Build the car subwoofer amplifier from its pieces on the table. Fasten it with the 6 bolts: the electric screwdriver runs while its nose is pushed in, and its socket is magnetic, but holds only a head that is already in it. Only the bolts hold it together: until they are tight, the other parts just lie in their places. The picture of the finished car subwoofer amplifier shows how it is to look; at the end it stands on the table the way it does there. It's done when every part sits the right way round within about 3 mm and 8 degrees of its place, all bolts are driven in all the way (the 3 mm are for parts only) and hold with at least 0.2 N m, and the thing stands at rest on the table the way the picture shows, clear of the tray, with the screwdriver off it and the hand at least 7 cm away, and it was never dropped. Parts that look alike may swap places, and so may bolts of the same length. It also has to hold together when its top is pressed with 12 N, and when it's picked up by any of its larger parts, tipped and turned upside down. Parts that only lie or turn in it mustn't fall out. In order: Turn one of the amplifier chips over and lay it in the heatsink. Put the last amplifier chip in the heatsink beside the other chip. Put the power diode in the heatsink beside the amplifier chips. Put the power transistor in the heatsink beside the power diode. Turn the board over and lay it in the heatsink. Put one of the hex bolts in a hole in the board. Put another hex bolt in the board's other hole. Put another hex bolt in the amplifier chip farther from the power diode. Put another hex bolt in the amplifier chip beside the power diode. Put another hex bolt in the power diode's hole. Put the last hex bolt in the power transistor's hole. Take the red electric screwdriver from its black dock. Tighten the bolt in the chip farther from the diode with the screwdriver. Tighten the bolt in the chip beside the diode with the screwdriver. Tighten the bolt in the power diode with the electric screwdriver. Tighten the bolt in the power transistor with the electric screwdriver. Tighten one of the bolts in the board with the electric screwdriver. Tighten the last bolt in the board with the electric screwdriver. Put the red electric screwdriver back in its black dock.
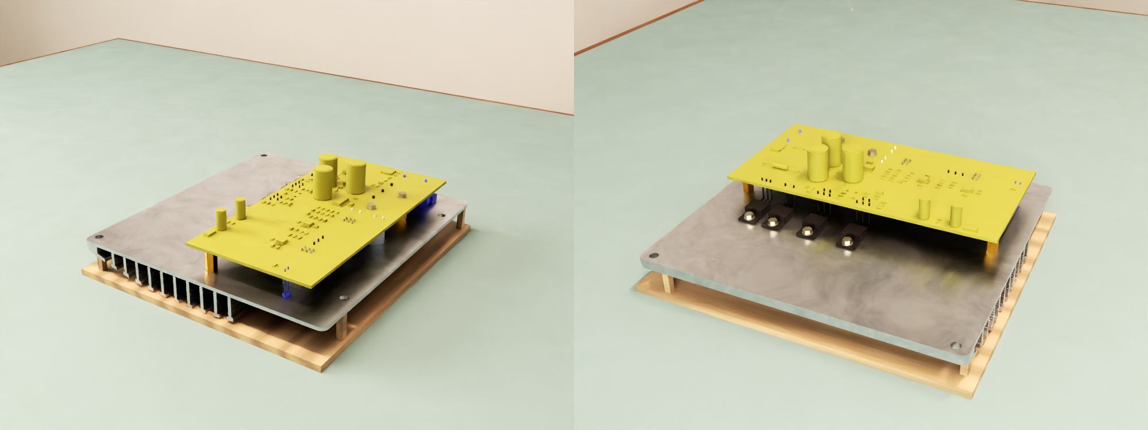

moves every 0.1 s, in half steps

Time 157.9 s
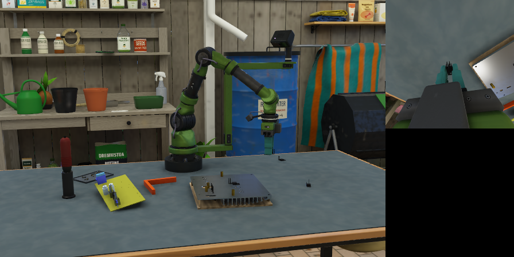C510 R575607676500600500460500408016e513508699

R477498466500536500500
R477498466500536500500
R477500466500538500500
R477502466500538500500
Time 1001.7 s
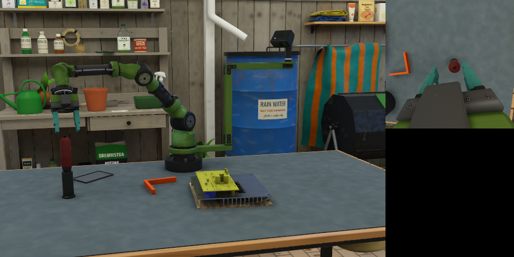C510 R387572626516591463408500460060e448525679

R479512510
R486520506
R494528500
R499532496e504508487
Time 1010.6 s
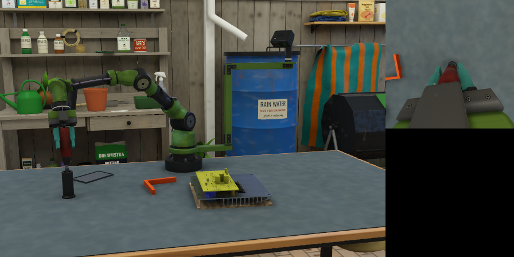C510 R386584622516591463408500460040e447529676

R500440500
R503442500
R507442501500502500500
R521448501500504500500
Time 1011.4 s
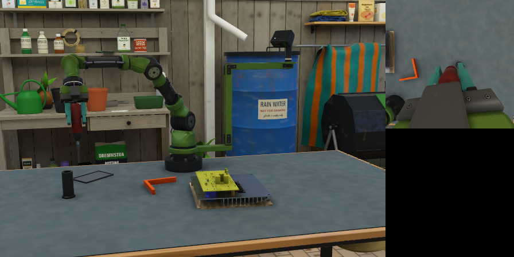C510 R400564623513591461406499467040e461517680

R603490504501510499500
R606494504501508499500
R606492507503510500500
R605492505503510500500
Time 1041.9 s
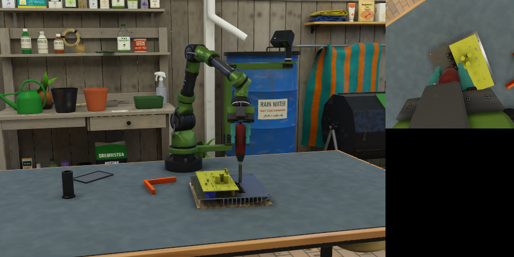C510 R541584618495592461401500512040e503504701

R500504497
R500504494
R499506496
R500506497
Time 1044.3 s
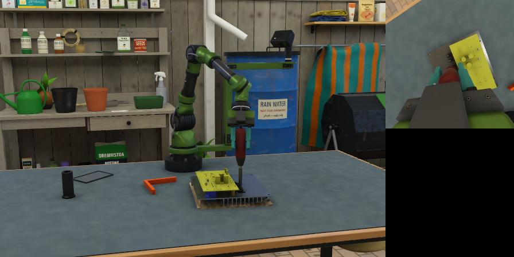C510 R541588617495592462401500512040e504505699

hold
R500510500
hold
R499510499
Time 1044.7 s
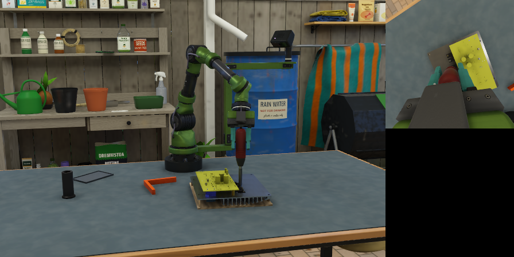C510 R541588617495592461401500512040e504505699

hold
hold
R499510501
hold
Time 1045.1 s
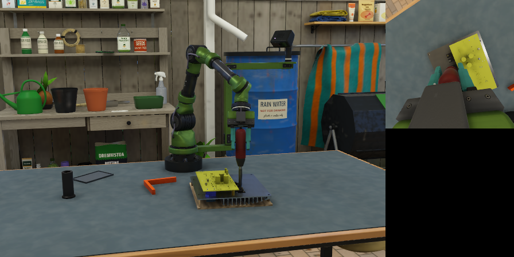C510 R541588617495592462401500512040e504505699

hold
R500510500
hold
hold
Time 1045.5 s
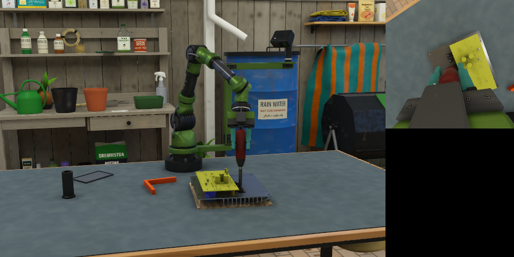C510 R541588617495592461401500511040e504505699

R497510500
hold
hold
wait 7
R500506500
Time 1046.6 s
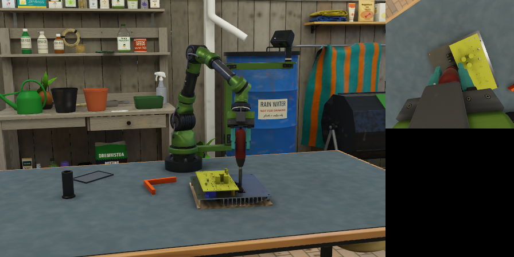C510 R541588617495592461401500512040e504505699

R500500500
R500494494
R500486486
R501482476497500500500
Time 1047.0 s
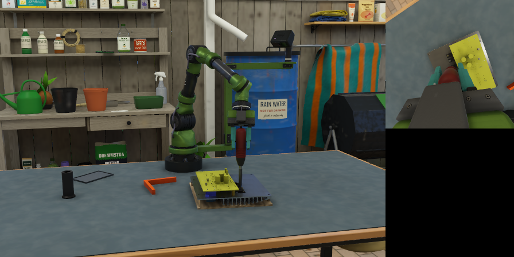C510 R541587615495593463401499512040e504506698

R503474469
R503480472493500499500
R503492477
R501496484
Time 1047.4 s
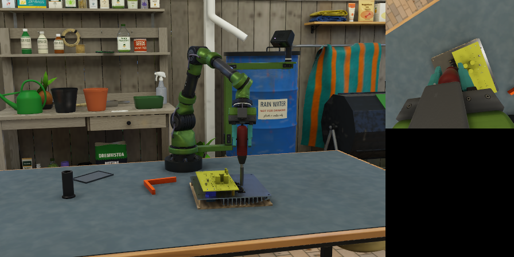C510 R541584609495592460401500512040e505507696

hold
hold
R500498500
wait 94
R501502499
R500504497
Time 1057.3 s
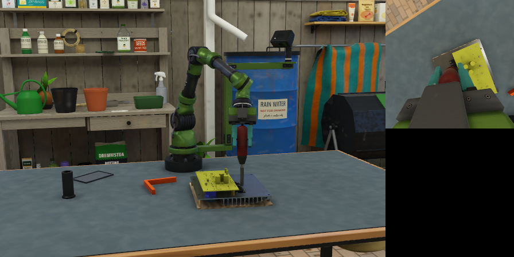C510 R541584609495592460401500512040e506507695

R500504497
R501504499
R500504500
R500504500
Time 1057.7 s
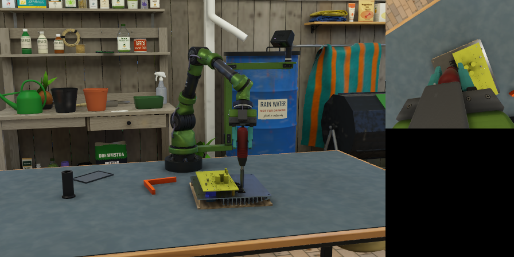C510 R541585608495591460401500512040e506507695

R500506500
R500510500
R500510500
R500510500
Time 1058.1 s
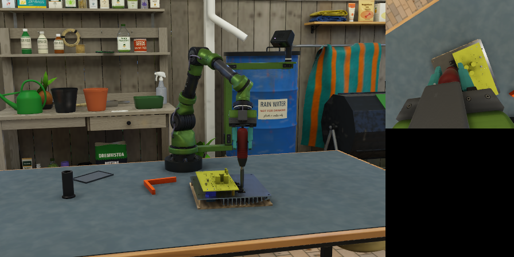C510 R541586608495592460401500511040e506507694

hold
R500506500
hold
R500508500
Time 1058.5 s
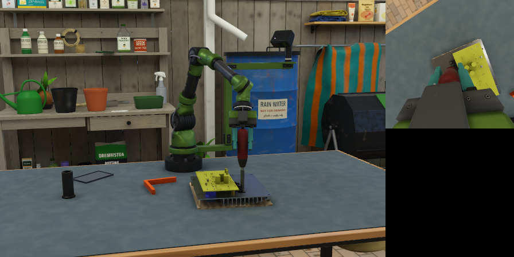C510 R542587608496592460401500511040e506508694

hold
R500508500
hold
hold
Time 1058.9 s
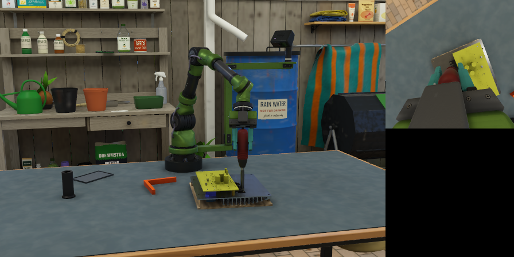C510 R542587608495592460401500511040e506508694

R500508500
R499510499
hold
hold
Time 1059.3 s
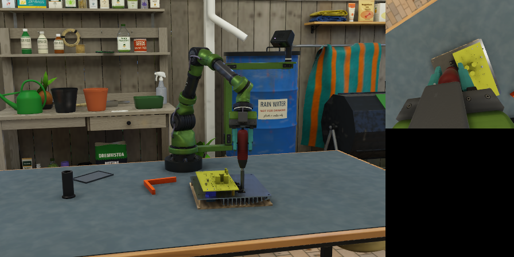C510 R542587608496592460401500511040e506508694

R500510500
hold
R500510500
hold
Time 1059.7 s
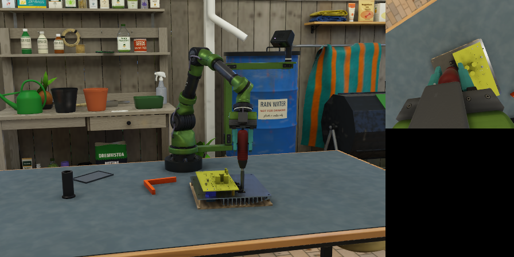C510 R542588608495592460401500511040e507508694

hold
hold
hold
hold
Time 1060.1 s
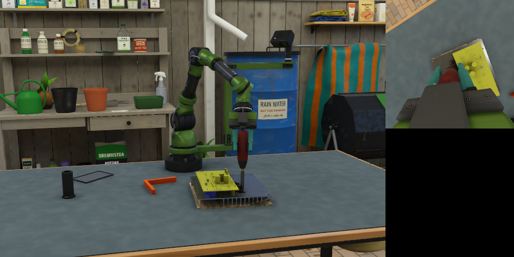C510 R542588608495592460401500511040e507508694

R500510500
hold
R500510500
R500512500
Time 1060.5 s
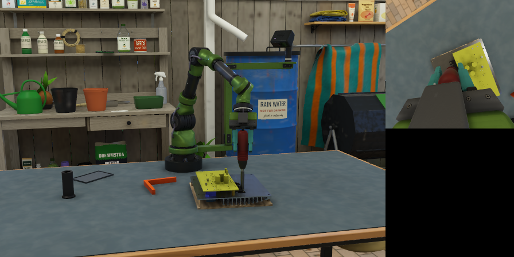C510 R542588608495592460401500511040e507508694

hold
hold
hold
hold
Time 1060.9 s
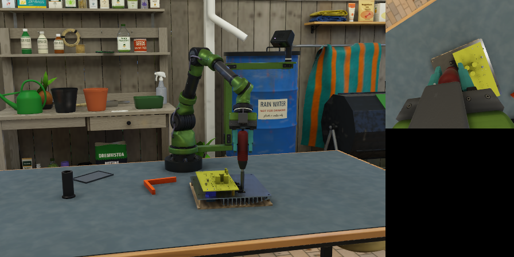C510 R542588608495592460401500511040e507508694

hold
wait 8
R500504500
R500500500
R501494496
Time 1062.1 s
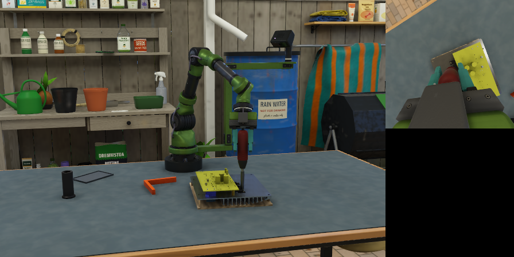C510 R542588608495592460401500511040e507508694

R503488489
R503482483497500500500
R501474479493500499500
R501478479
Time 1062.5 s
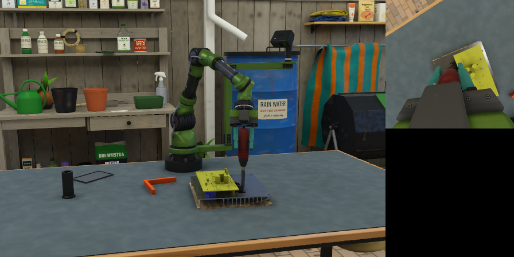C510 R542585605495591459401500512040e507508692

R500492486
R499496490
hold
hold
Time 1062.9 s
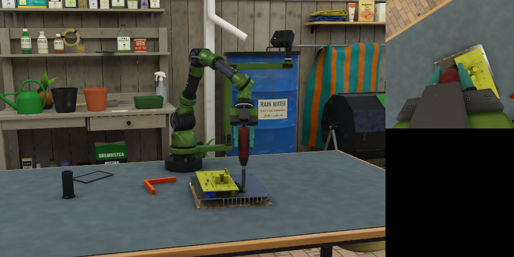C510 R542584603495591459401500512040e507509691

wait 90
R501500499
R501502499
R500504497
R500506497
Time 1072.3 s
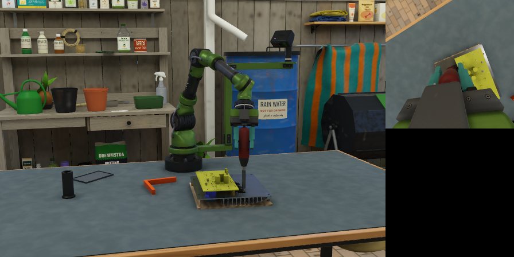C510 R542585603495591459401500512040e508509691

R500506497
R499504499
R500506500
R500506500
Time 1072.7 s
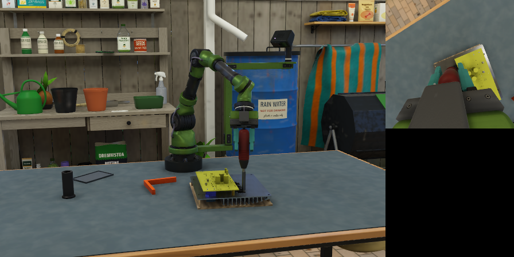C510 R542586602496591459401500512040e508510690

hold
R500504500
R501504501
R501506501
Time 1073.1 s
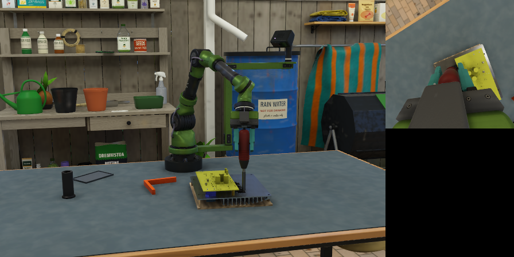C510 R542586603495591459401500512040e508510690

R501506501
hold
R501506501
R500508500
R500510500
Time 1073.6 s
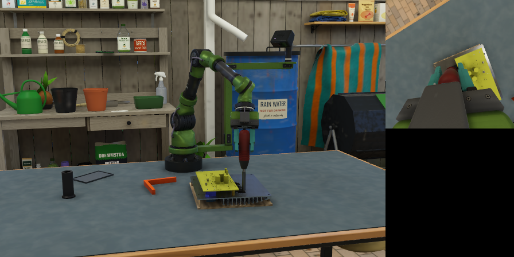C510 R542587603495591459401500512040e508510690

R500510500
hold
R500510500
hold
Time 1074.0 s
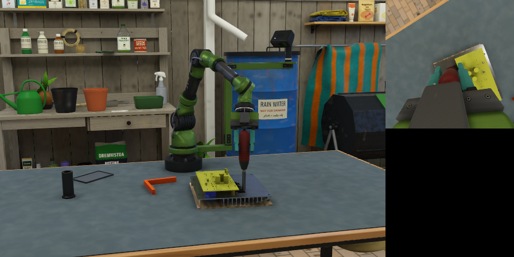C510 R542587603495591459401500511040e508510690

hold
hold
R500510500
hold
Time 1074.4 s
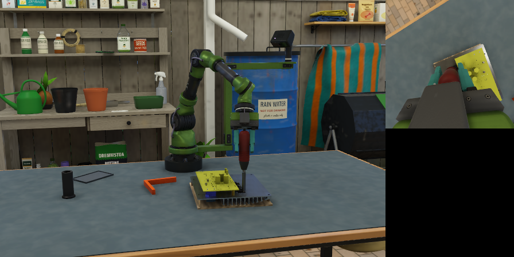C510 R542587603495591459401500511040e508510690

hold
hold
R501510499
hold
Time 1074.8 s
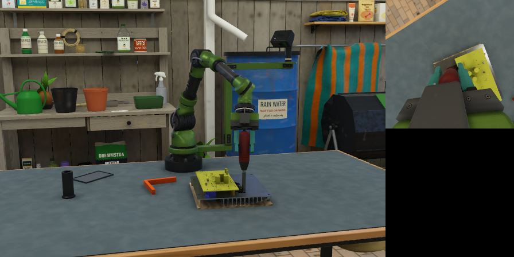C510 R542588602495591459401500511040e508510690

hold
R501510501
hold
R499510501
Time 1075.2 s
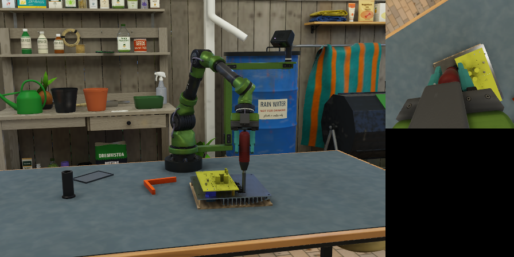C510 R542588603495591459401500511040e509510690

hold
R497510500
R500510500
R500510500
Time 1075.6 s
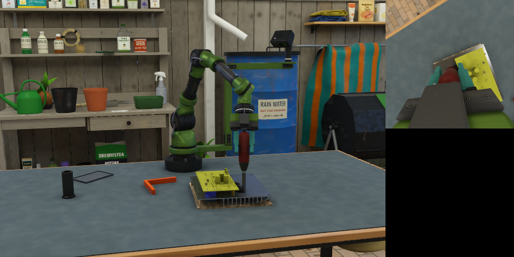C510 R542588603496591459401500512040e508510690

hold
hold
hold
hold
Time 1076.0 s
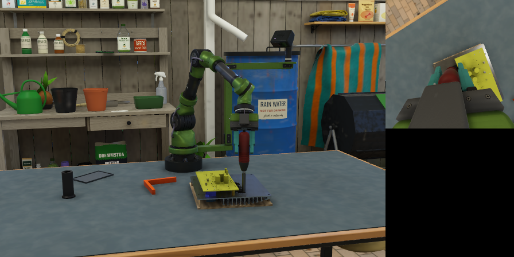C510 R542588603496591459401500511040e508510690

hold
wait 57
R499504501
R499498501
R499486501
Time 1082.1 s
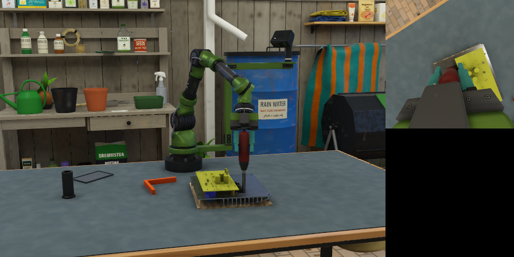C510 R542587603496591458401501512040e508510690

R496470501
R489448500
R480436500
R465434502
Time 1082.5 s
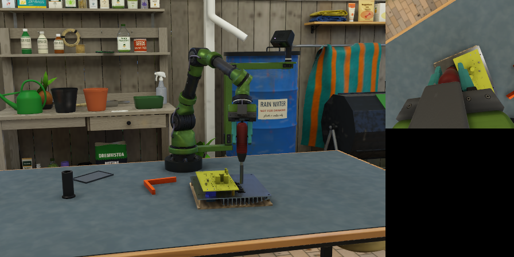C510 R540578603495591459401500512040e506508693

R446438503
R429456503
R418478506
R418504509
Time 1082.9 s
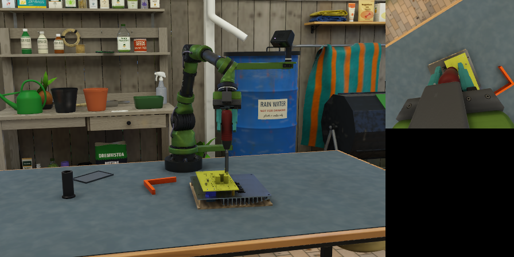C510 R525569604496591459401500512040e499504699

R428522510499500501500
R445532507
R459534504500500500500
R473528502
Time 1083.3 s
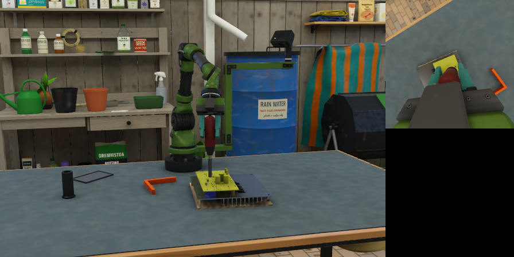C510 R512576605495591458401500511040e495503702

R484520501
R493510501
hold
hold
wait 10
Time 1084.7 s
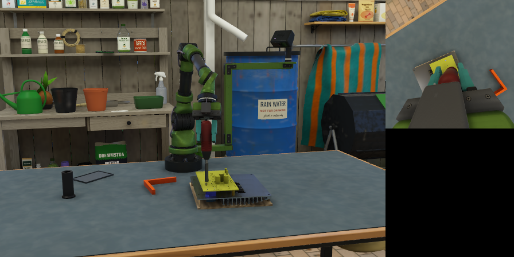C510 R510579605495591458401500511040e495503701

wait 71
R500502500
R497506500
R497508500
R497508500
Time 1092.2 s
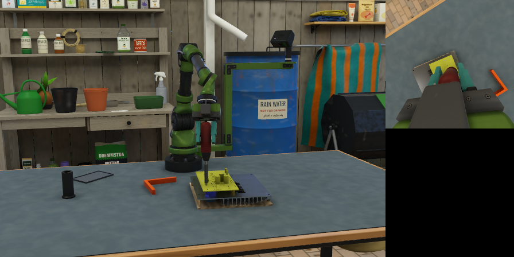C510 R510580605495591458401500511040e495503701

R500506500
R500506500
R500510500
R500510500
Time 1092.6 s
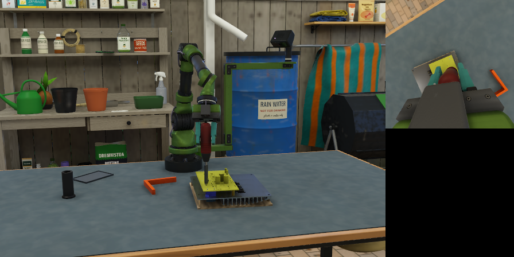C510 R510581605495591458401500511040e495503701

R500510500
hold
R500506500
R500508500
